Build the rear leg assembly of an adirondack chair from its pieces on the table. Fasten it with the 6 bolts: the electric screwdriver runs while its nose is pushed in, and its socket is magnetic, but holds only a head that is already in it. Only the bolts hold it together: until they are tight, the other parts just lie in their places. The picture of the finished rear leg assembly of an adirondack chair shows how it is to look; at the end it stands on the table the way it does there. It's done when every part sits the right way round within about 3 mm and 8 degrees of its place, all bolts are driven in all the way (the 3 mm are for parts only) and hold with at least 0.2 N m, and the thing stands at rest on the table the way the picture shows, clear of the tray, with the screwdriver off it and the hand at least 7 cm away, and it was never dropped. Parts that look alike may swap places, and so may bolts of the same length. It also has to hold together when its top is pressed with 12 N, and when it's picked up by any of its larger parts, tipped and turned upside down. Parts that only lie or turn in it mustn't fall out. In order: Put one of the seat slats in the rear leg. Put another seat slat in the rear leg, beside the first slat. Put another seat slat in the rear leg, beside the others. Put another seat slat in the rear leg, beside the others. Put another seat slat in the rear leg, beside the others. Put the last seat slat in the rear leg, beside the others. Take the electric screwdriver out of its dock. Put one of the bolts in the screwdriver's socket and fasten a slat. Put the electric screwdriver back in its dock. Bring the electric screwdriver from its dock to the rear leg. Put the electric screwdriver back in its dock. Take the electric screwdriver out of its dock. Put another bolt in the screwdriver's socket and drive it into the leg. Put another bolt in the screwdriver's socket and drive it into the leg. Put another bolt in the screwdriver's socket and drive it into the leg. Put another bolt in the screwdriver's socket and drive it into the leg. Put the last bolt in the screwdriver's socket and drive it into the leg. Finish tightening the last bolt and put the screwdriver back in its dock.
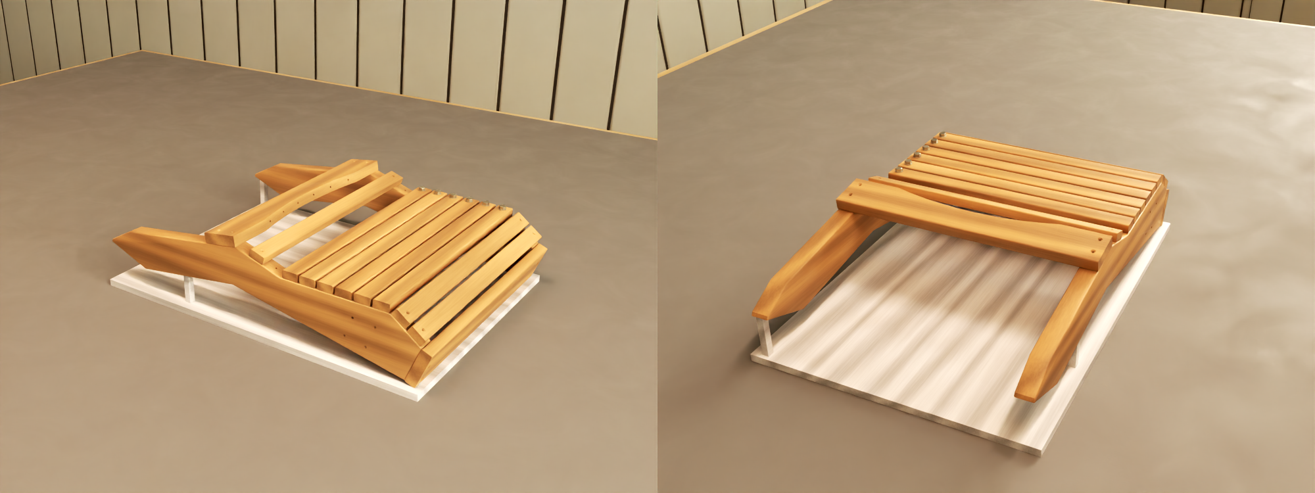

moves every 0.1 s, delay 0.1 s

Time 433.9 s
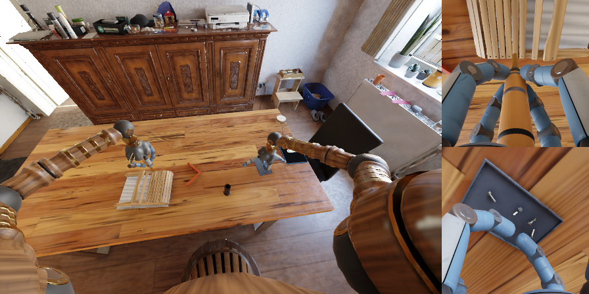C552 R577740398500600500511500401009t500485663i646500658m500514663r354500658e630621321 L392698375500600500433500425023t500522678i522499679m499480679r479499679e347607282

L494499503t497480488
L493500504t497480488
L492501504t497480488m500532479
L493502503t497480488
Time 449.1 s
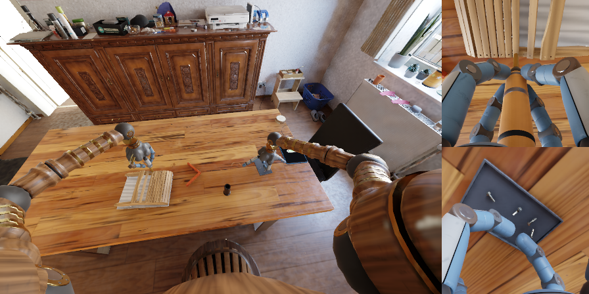C552 R577740399500600500511500401009t500485663i646500658m500514663r354500658e630622322 L387705379500600500433500425024t500524677i522500678m500480678r479500678e349611285

hold
hold
hold
hold
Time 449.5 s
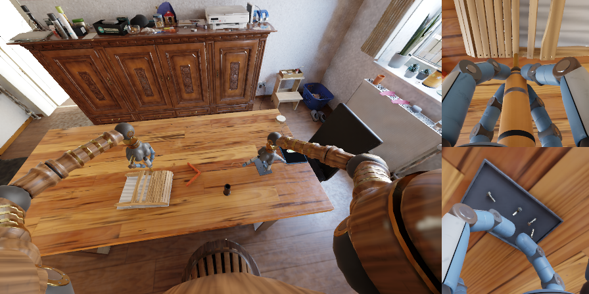C552 R577740399500600500511500401009t500485663i646500658m500514663r354500658e630622322 L387705379500600500433500425024t500524677i522500678m500480678r479500678e349611285

hold
hold
L499506498
hold
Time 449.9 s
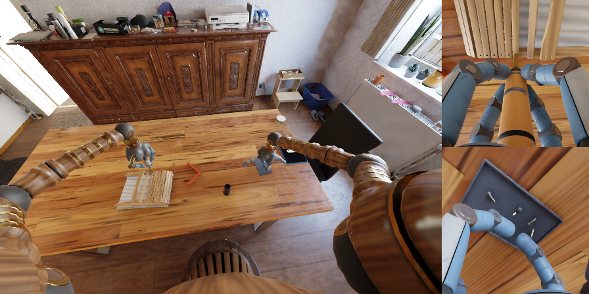C552 R577740399500600500511500401009t500485663i646500658m500514663r354500658e630622322 L387705379500600500433500425024t500524677i522500678m500480678r479500678e349611284

L499506498
hold
L499506498
hold
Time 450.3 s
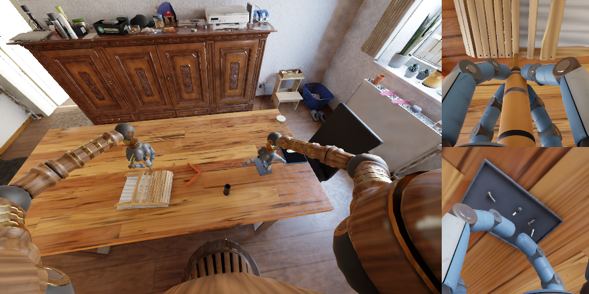C552 R577740399500600500511500401009t500485663i646500658m500514663r354500658e630622322 L387705379500600500433500425024t500524677i522500678m500480678r479500678e349611284

L499506498
hold
L499506498
hold
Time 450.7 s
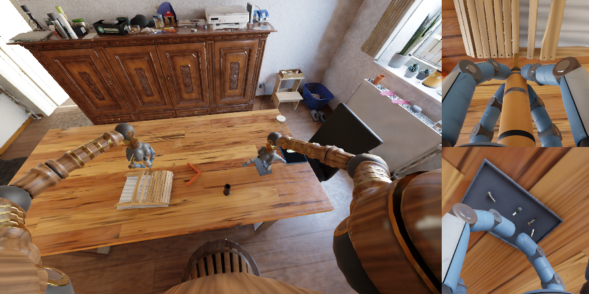C552 R577740399500600500511500401009t500485663i646500658m500514663r354500658e630622322 L387705379500600500433500425024t500524677i522500678m500480678r479500678e349611284

L499507497
hold
hold
hold
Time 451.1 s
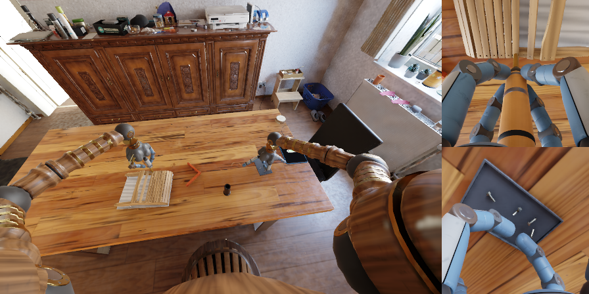C552 R577740399500600500511500401009t500485663i646500658m500514663r354500658e630622322 L387706379500600501433500425024t500524677i522500678m500480678r479500678e349611284

hold
L499507498i479503488m503522487r522498487
Li482512490m510518489
Lr516490491
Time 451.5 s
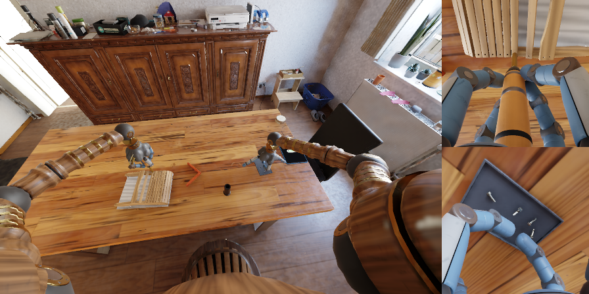C552 R577740399500600500511500401009t500485663i646500658m500514663r354500658e630622322 L386706379499600501434501425012t500522677i514481673m488491672r486509674e349611284

Lt500488495m510508496
Lt500491496i494513497
Lm507509495
Lt500491495i492511496m506511494r510494495
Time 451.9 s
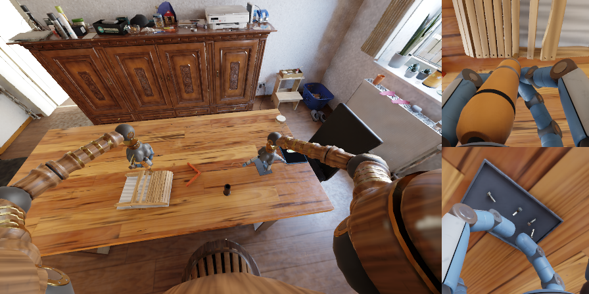C552 R577740399500600500511500401009t500485663i646500658m500514663r354500658e630622321 L387706379500600501434501425006t500518675i509489671m494492672r492506671e349611284

hold
hold
hold
hold
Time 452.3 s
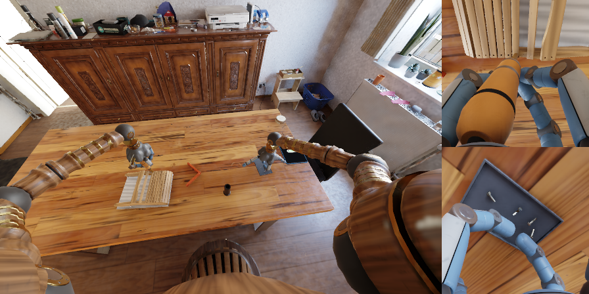C552 R577740399500600500511500401009t500485663i646500658m500514663r354500658e630622321 L387706379500600501434501425006t500518675i509489671m494492673r492506672e349611284

hold
hold
hold
Li491511495
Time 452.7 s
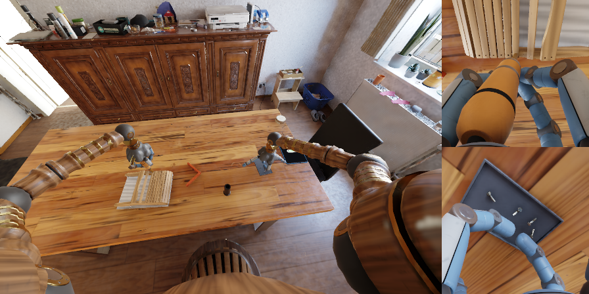C552 R577740399500600500511500401009t500485663i646500658m500514663r354500658e630622321 L387706379500600501434501425006t500518675i509489671m494492673r492506672e349611284

hold
hold
hold
hold
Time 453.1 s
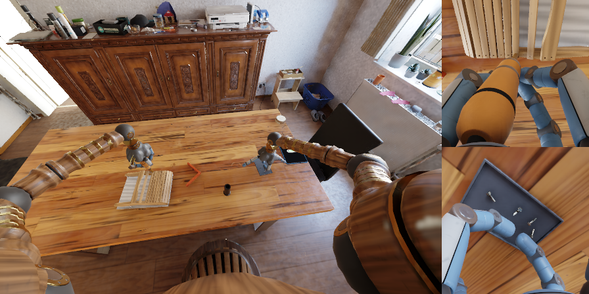C552 R577740399500600500511500401009t500485663i646500658m500514663r354500658e630622321 L387706379500600501433501425006t500518675i509489671m494492673r492506672e349611284

hold
hold
hold
hold
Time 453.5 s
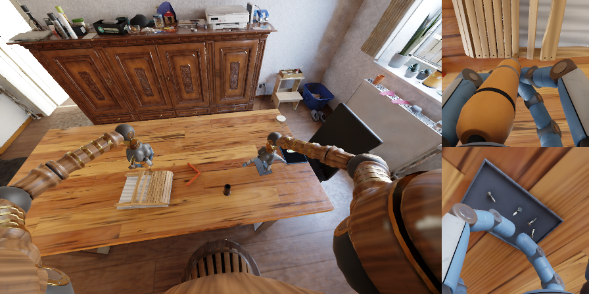C552 R577740399500600500511500401009t500485663i646500658m500514663r354500658e630622321 L387706379500600501433501425006t500518675i509489671m494492673r492506672e349611284

hold
hold
hold
hold
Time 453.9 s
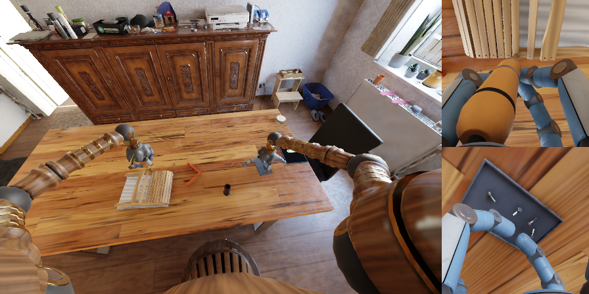C552 R577740399500600500511500401009t500485663i646500658m500514663r354500658e630622321 L387706379500600501433501425006t500518675i509489671m494492673r492506672e349611284

hold
hold
hold
hold
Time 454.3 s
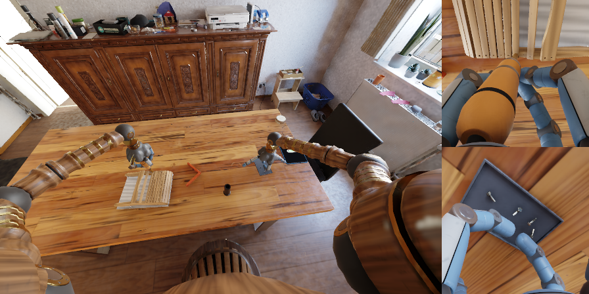C552 R577740399500600500511500401009t500485663i646500658m500514663r354500658e630622321 L387706379500600501433501425006t500518675i509489671m494492673r492506672e349611284

hold
hold
hold
hold
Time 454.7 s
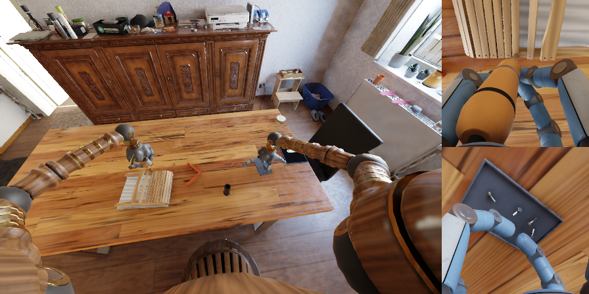C552 R577740399500600500511500401009t500485663i646500658m500514663r354500658e630622321 L387706379500600501433501425006t500518675i509489671m494492673r492506672e349611284

hold
hold
hold
hold
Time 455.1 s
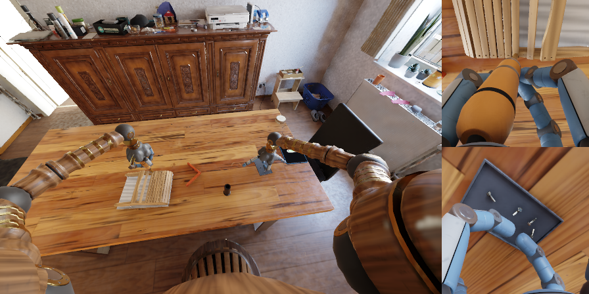C552 R577740399500600500511500401009t500485663i646500658m500514663r354500658e630622321 L387706379500600501433501425006t500518675i509489671m494492673r492506672e349611284

hold
hold
hold
hold
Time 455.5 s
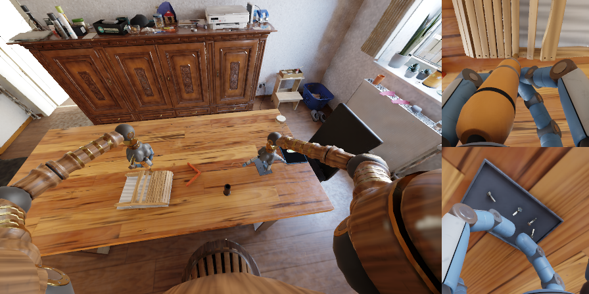C552 R577740399500600500511500401009t500485663i646500658m500514663r354500658e630622321 L387706379500600501433501425006t500518675i509489671m494492673r492506672e349611284

hold
hold
hold
hold
